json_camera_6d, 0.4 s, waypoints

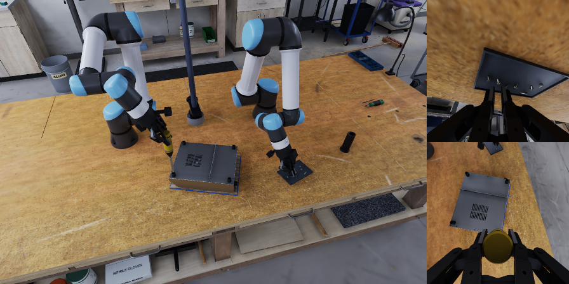R -185 -18 1035, 50 62 61, 5 68 -73, 36. L 370 138 1240, 42 83 37, 61 -56 56, 11. Camera 999, -2 -73 -69
{"right": {"position": [-0.185, -0.018, 1.035], "rotation": [0.865, -0.394, -0.311, 0.048, 0.681, -0.731], "gripper": 0.036}, "left": {"position": [0.370, 0.138, 1.240], "rotation": [-0.672, 0.007, 0.740, 0.610, -0.561, 0.559], "gripper": 0.011}}

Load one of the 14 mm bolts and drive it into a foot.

{"right": {"position": [-0.185, -0.019, 1.034], "rotation": [0.865, -0.394, -0.311, 0.048, 0.681, -0.731], "gripper": 0.026}, "left": {"position": [0.370, 0.143, 1.245], "rotation": [-0.672, 0.007, 0.740, 0.610, -0.560, 0.560], "gripper": 0.011}}
